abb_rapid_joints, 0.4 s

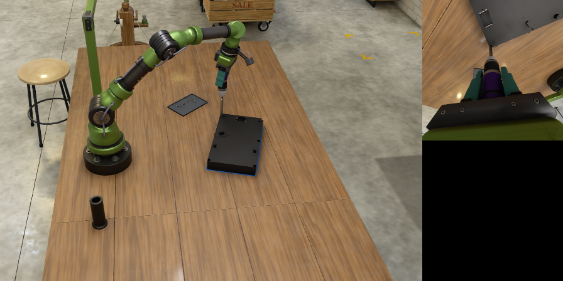R joints 0 40 37 68 -45 102 -149, 438 199 953, -17 9 -98, -50 -87 1, 39. Camera 143 -1389 1902, 13 78 -61, 99 -14 3
MoveAbsJ [0.5,39.7,37.2,68.4,-45.1,102.2,-148.9], vmax, fine, tool0;
g_MoveTo 38.6;

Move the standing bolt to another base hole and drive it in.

MoveAbsJ [1.3,39.2,37.3,69.1,-44.7,101.9,-149.3], vmax, fine, tool0;
g_MoveTo 0.3;
